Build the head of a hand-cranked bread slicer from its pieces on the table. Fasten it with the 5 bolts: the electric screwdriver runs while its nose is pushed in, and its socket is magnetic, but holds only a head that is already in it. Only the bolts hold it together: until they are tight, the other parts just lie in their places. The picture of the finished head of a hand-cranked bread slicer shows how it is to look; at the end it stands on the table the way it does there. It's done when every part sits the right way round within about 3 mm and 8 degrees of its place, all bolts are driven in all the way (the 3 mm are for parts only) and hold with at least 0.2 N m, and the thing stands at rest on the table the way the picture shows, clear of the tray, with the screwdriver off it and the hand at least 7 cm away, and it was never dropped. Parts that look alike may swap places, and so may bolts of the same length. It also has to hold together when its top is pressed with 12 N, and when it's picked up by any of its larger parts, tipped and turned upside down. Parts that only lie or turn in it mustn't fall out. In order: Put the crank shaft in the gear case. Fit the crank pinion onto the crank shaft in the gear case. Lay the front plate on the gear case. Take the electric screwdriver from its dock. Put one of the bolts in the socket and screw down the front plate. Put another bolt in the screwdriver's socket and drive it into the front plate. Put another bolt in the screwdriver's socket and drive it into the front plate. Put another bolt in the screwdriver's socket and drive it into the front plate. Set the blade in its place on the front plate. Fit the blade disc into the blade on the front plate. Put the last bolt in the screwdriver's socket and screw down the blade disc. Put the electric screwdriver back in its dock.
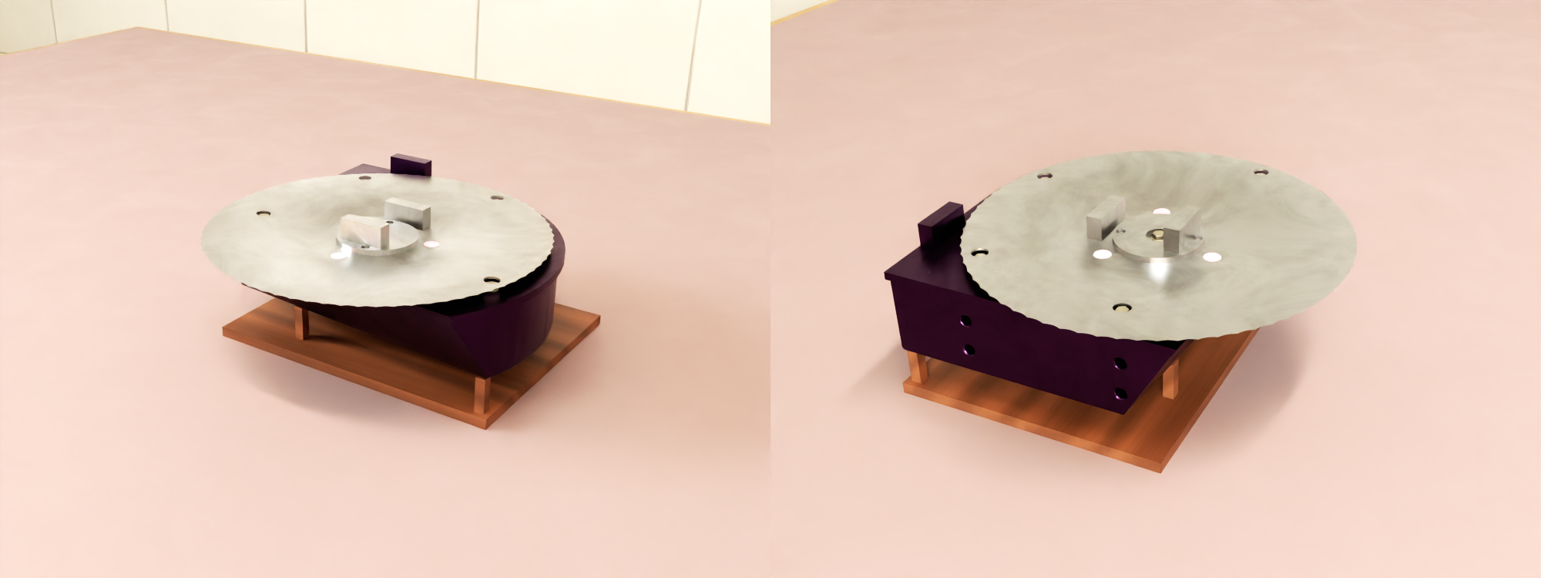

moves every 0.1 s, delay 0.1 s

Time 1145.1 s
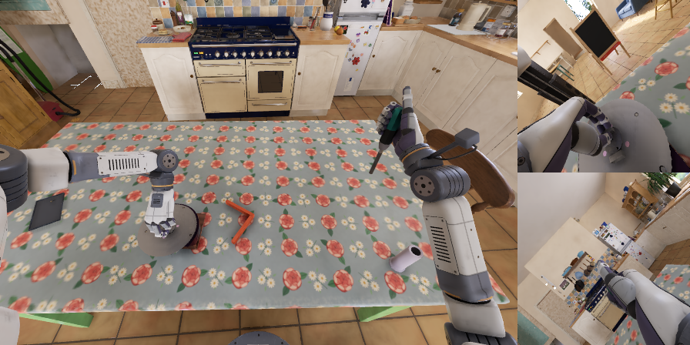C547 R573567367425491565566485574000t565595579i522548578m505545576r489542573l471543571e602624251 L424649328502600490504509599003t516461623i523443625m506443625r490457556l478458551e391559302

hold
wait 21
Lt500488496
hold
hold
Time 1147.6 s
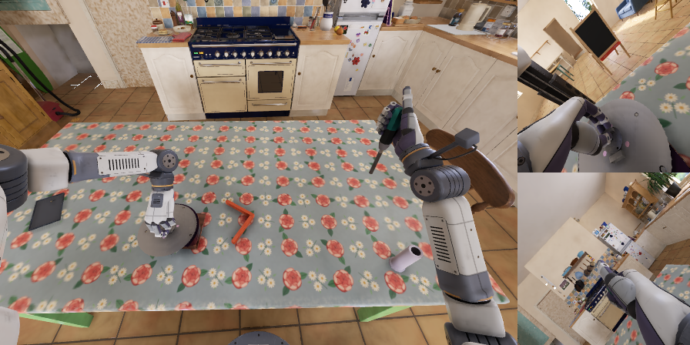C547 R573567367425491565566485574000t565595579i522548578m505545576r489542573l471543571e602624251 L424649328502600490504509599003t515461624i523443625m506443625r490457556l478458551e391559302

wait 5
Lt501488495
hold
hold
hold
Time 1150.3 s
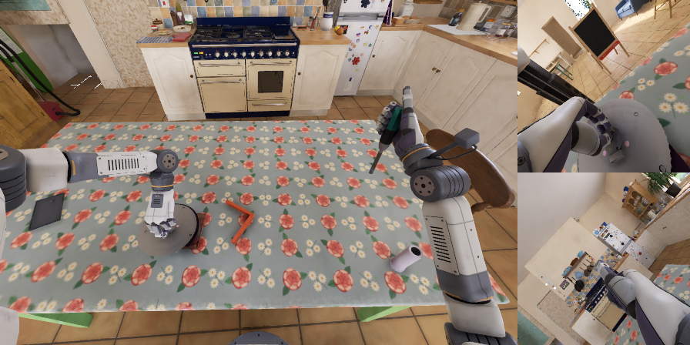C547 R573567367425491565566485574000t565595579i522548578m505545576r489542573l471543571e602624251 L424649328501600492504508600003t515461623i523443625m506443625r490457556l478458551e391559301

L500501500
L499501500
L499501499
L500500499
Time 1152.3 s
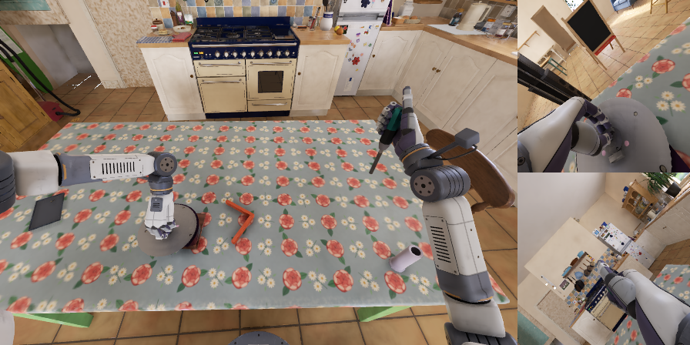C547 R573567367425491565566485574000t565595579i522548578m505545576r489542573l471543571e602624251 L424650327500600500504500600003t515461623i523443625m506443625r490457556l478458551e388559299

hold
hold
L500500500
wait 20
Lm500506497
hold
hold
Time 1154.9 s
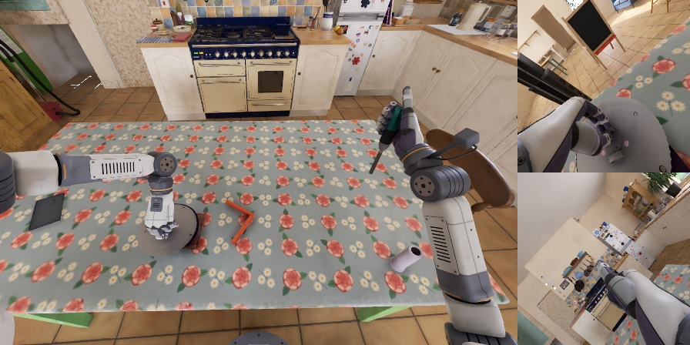C547 R573567367425491565566485574000t565595579i522548578m505545576r489542573l471543571e602624251 L424650328500600500504500600003t515461623i523443625m506443625r490457556l478458551e388559299

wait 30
Lt500493498i500504499m500503499
Lt500499500i500501500m500501500
Lt500502500i500498500m500498500
Lt500503500i500496500m500496500
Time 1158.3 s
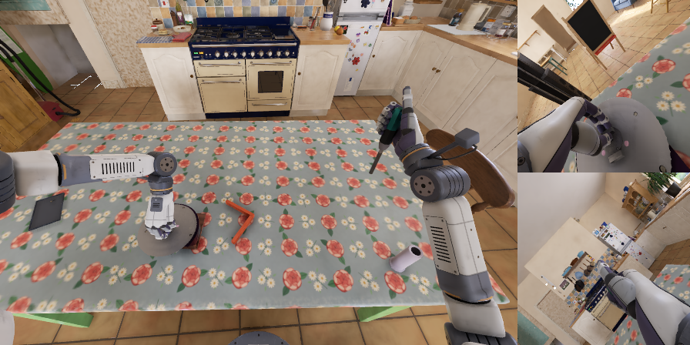C547 R573567367425491565566485574000t565595579i522548578m505545576r489542573l471543571e602624251 L424650328500600500504500600004t515462624i524443625m507443625r490457556l478458551e388559299

Lt500503500i500496500m500496500
Rm500500496 Lt500503500m500497500r500501501l500500501
Ri500499496m500500496r500500497l501500498 Lt500504500r500502505l500502504
Li500499500m500499500r500503506
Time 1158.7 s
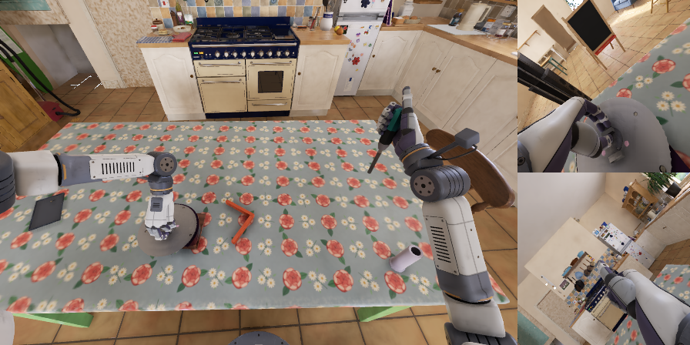C547 R573567367425491565566485574000t565595580i522547576m505545573r489542570l471542571e602624251 L424650328500600500504500600012t515465624i523438625m507438625r490457556l478458551e388559299

Rm500500496r500500497 Lt500503500r500502507l500501505
Ri500499496m500500496r500500497l500499498 Lr500501505l500501505
Lr500500504
Rm500500496r500500497
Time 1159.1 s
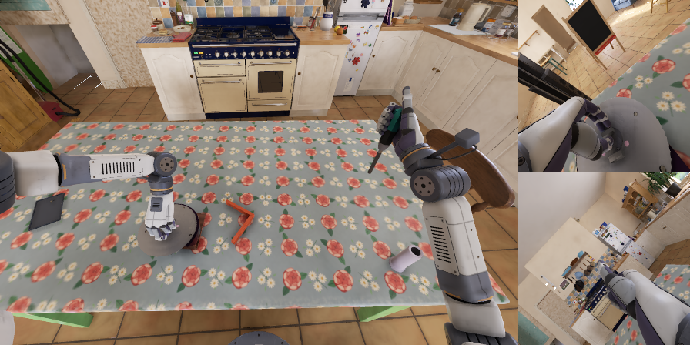C547 R573567367425491565566485574000t565595580i522546575m505544572r489541569l472542569e602624251 L424650328500600500504500600016t515469624i523438625m507438625r490460563l478460557e388559299

Rm500500496 L500498500l500500501
Ri500499496r500500497 L500492499r500500501e500493500
Rm500500496l500500498e501499500 L500486499
L500484499e497490498
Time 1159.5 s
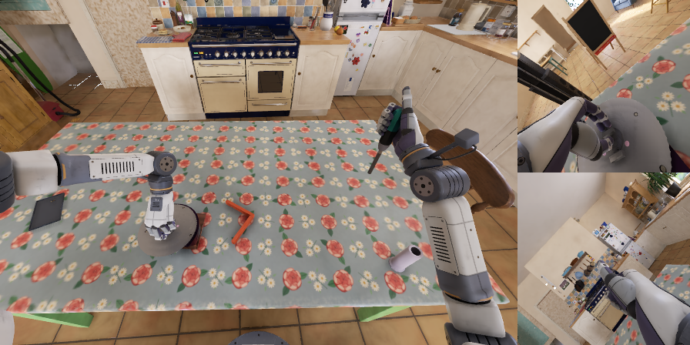C547 R573568367425491565566485574000t565595580i522545574m505543571r489540568l472541569e602624250 L424650327500600499504501600016t515469624i523437625m507438625r490460566l478461559e388559299

Rm500500496r500500497e501505503 L500486499
Rl500500498 L501485501
Rm500500496 L500489500
Rr500500497
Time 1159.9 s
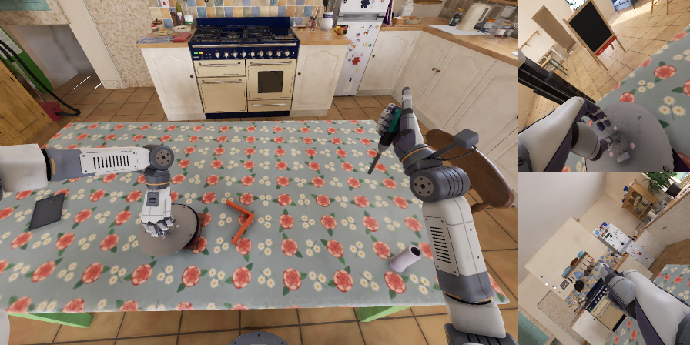C547 R573567367425491565566485574000t565595580i522545573m505542570r489540568l472540568e602624251 L424642327500600500504500600016t515469624i523437625m507438625r490460566l478461559e386555298

Rm500500496l500500498
Rr500500496
L500500500
Ri500499496m500500495l500500498
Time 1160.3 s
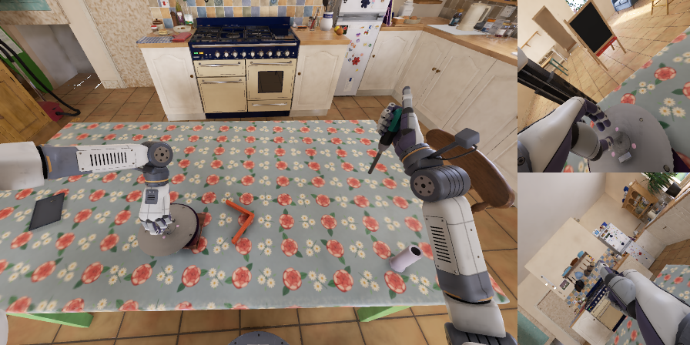C547 R573567367425491565566485574000t565595580i522544573m505542570r489539567l472540568e602624251 L424641328500600500504500600016t515469624i523437625m507438625r490460566l478461559e386554297

hold
hold
Rl500500498
hold
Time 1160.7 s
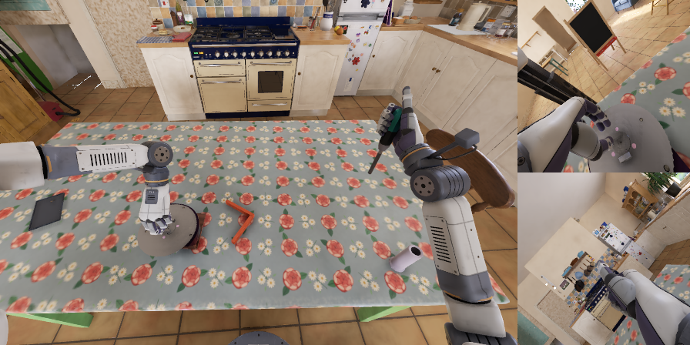C547 R573567367425491565566485574000t565595580i522544572m505541569r489539567l472539567e602624251 L424641328500600500504500600016t515469624i523437625m507438625r490460566l478461559e386554297

hold
Rl500500498
hold
hold
Rl500500498
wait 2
Ri500500496r499500496
hold
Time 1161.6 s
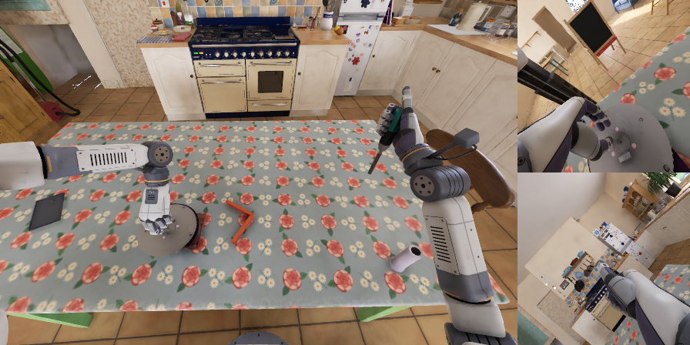C547 R573567367425491565566485574000t565595580i522543572m505541569r489539567l472539567e602624251 L424641328500600500504500600016t515469624i523437625m507438625r490460566l478461559e386554297

hold
Rm500501495l500500498
hold
hold
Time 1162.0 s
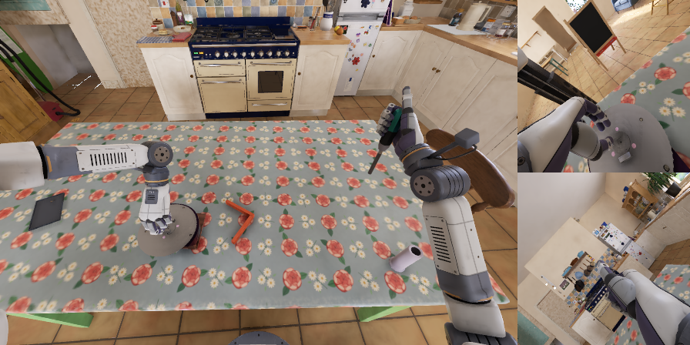C547 R573567367425491565566485574000t565595580i522543572m505541569r488538566l472538567e602624251 L424641328500600500504500600016t515469624i523437625m507438625r490460566l478461559e386554297

Rm500501495
hold
Rl500500498
Rr500501496
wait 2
Ri501500496m500501495
hold
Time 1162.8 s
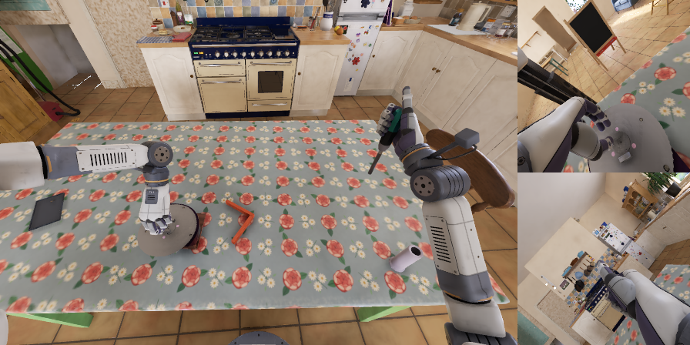C547 R573567367425491565566485574000t565595580i522543572m505540568r488538566l472538566e602624251 L424641328500600500504500600016t515469624i523437625m507438625r490460566l478461559e386554297

hold
Ri500500496
hold
Rl500500498
Rm500501495r500501496
hold
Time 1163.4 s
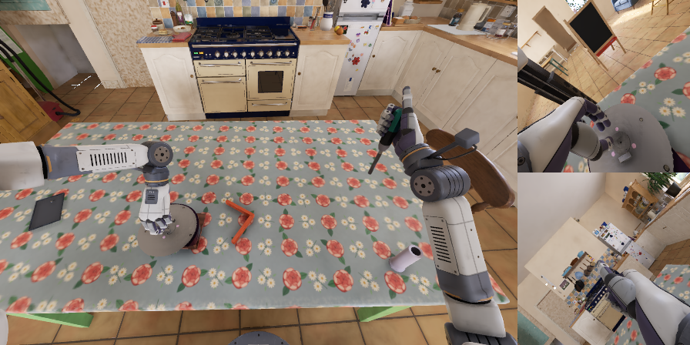C547 R573567367425491565566485574000t566595580i522542571m505540568r488538566l472538566e602624251 L424641328500600500504500600016t515469624i523437625m507438625r490460566l478461559e386554297

hold
Ri500500496r500501496
hold
Rl500500498
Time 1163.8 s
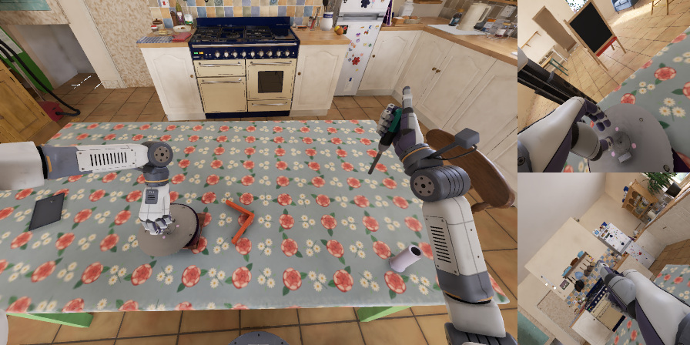C547 R573567367425491565566485574000t566595580i522542571m505540568r489537566l472537566e602624251 L424641328500600500504500600016t515469624i523437625m507438625r490460566l478461559e386554297

hold
hold
Rl500500497
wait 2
Ri500500496
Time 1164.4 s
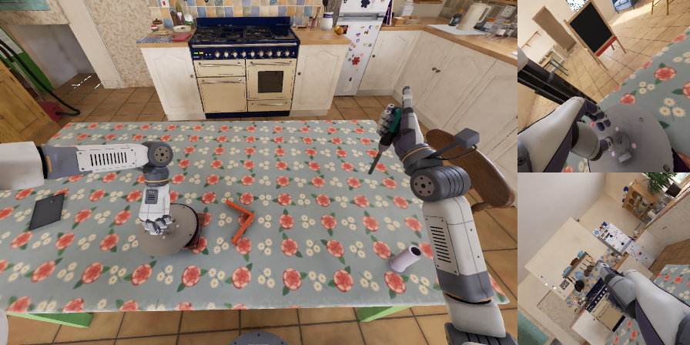C547 R573567367425491565566485574000t566595580i522542571m505540568r489537565l473537566e602624251 L424641328500600500504500600016t515469624i523437625m507438625r490460566l478461559e386554297

hold
hold
hold
Rm500501495
hold
hold
Ri500500496
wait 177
L500499500
L500489500e500492500
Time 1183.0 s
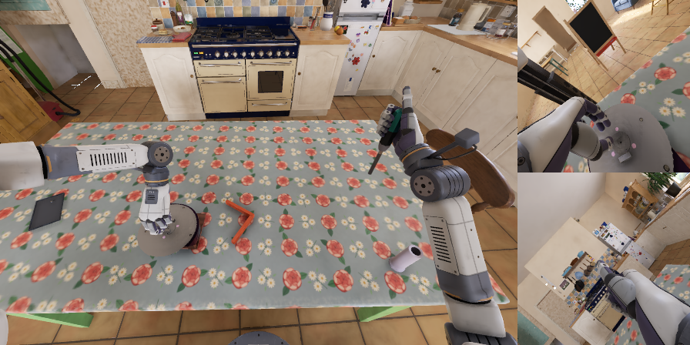C547 R573567367425491565566485574000t566595580i522541570m505539567r489537565l473537565e602624251 L424641328500600500504500600016t515469624i523437625m507438625r490460566l478461559e386554297

L499478501
L500468500
L500464500
L500468500
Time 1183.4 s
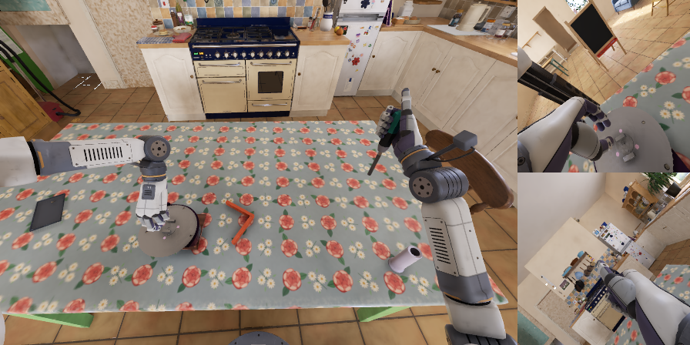C547 R573568367425491565566485574000t566595580i522541570m505539567r489537565l473537565e602624250 L424634328500600500504500600016t515469624i523437625m507437625r490460566l478461559e384551296

L500478500e499488497
L500488500
L500495500
hold
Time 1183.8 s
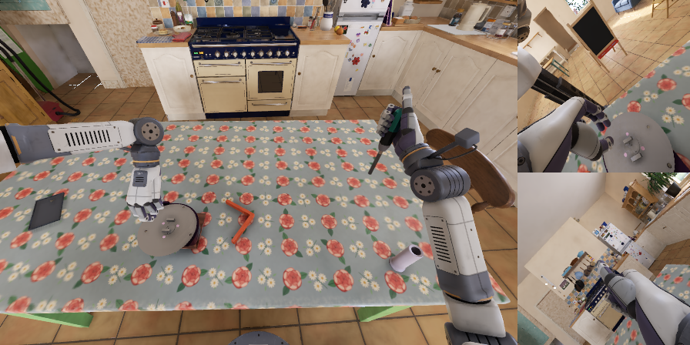C547 R573566367425491565566485574000t566595580i522541570m505539567r489537565l473537565e602623251 L424622328500600500504500600016t515469624i523437625m507438625r490460566l478461559e383544294

hold
L500501500
hold
R500501500 L500502500
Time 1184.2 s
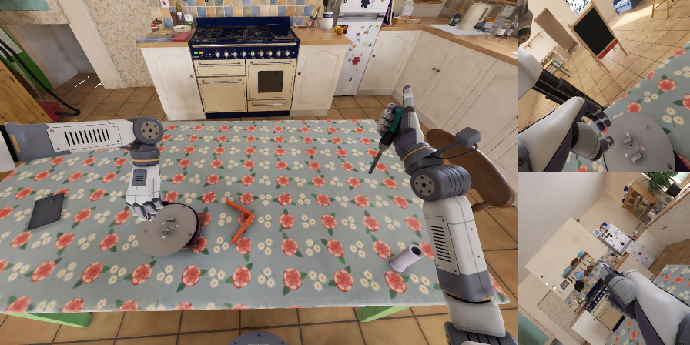C547 R573566367425491565566485574000t566595580i522541570m505539567r489537565l473537565e602623252 L424622328500600500504500600016t515469624i523437625m507438625r490460566l478461559e383544294

R500506500e500505498 L500507500e500507500
R500515500e500514499 L500515500e500516500
R499523500e501523500 L500522500e500523500
R500527500e501528501 L500527500e500527500
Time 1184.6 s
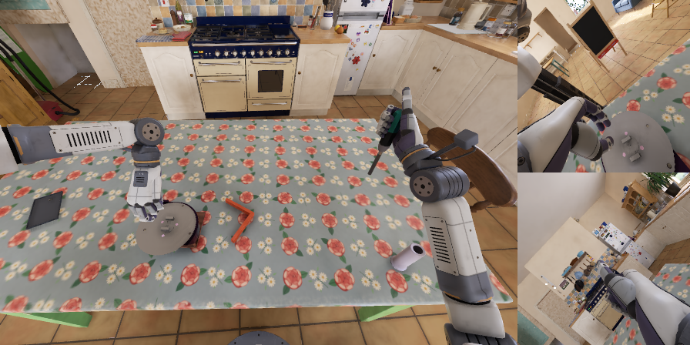C547 R573567367425491565566485574000t566595580i522541570m505539567r489537565l473537565e602622251 L424623328500600500504500600016t515469624i523437625m507437625r490460566l478461559e383544295

R500527500e501529501 L500528500e500529500
R500525500e502528502 L499526499e500527499
R500521499e503524503 L499521499e500522499
R500514499e504518503 L500514500
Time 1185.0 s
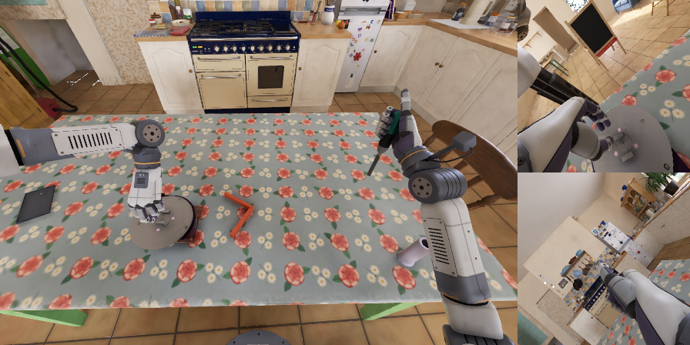C547 R573568367425491565566485574000t566595580i522541570m505539567r489537565l473537565e602623250 L424624328500600499504501600016t515469624i523437625m507437625r490460566l478461559e383545294

hold
hold
hold
hold
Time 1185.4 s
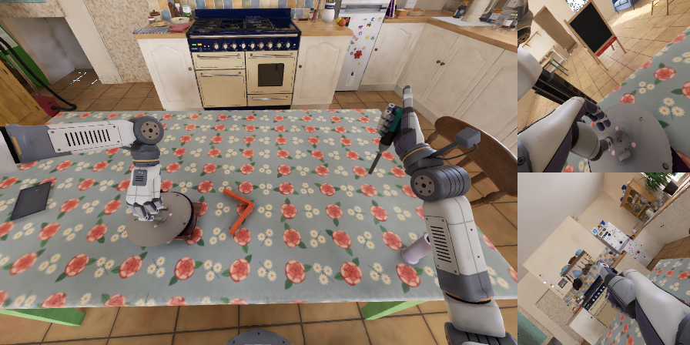C547 R573566367425491565566485574000t566595580i522541570m505539567r489537565l473537565e602624251 L424622328500600500504500600016t515469624i523437625m507438625r490460566l478461559e383545294

hold
hold
hold
B500502500
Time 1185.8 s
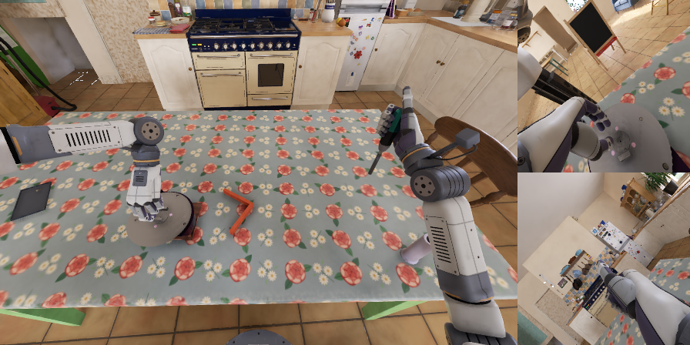C547 R573567367425491565566485574000t566595580i522541570m505539567r489537565l473537565e602624251 L424622328500600500504500600016t515469624i523437625m507438625r490460566l478461559e383546294

B500507500
B500514500
B499521500
B499527501
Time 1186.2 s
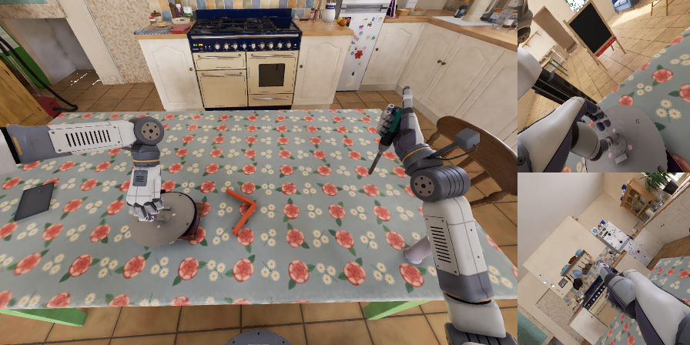C547 R573567367425490565566485574000t566595580i522541570m505539567r489537565l473537565e603624251 L424622328500600500504500600016t515469624i523437625m507438625r490460566l478461559e383546294

B500533501
B500539500
L499501500 B499544500
B499549501
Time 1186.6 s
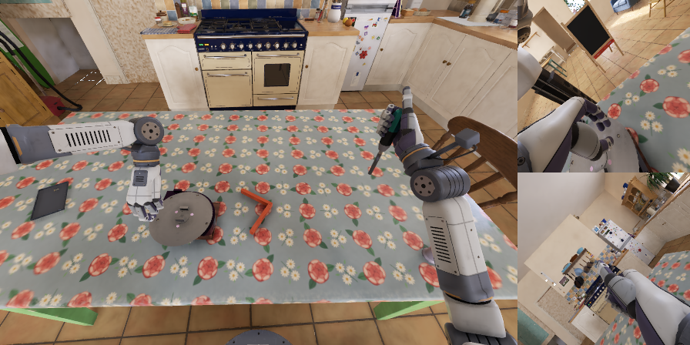C547 R573567367425491565566485574000t566595580i522541570m505539567r489537565l473537565e604624251 L424622328500600500504500600016t515469624i523437625m507438625r490460566l478461559e385546294

B499554501
B499559501
B499561501
B499565501
